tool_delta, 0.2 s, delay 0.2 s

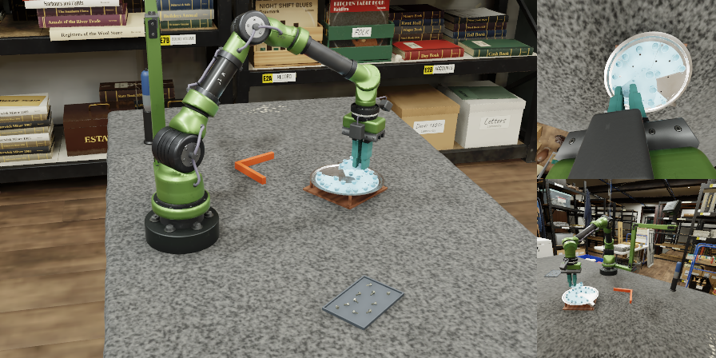R 240 672 1522, 0 100 0, -82 0 57, 13. Camera 1534, 0 43 90, 100 -1 0

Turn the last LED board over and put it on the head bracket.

R473565527499500541497
